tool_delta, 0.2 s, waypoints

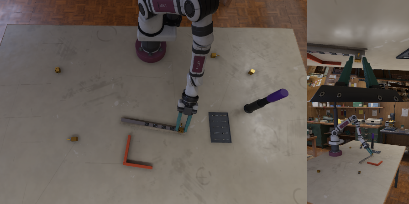R 138 743 107, -13 71 -70, 98 0 -18, 28. Camera 781, 1 95 30, 100 -1 0

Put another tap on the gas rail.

R496500496500500500500
